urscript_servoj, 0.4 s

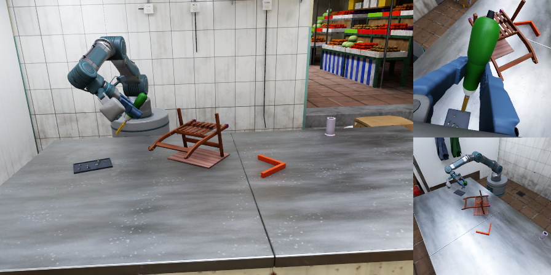R joints 5 50 55 40 101 71, 658 103 214, -33 66 -68, 94 28 -19, 25. Torso joints 55. Base. Camera 1924 324 534, -95 3 -32, 5 100 -3
servoj([0.0832, 0.8787, 0.9677, 0.6897, 1.7594, 1.2405])
rq_move(183)
set_torso([0.055])
set_base([0.000, 0.000, 0.0000])

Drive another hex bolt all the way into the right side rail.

servoj([0.0270, 0.7919, 1.1075, 1.0016, 1.6377, 1.2185])
rq_move(255)
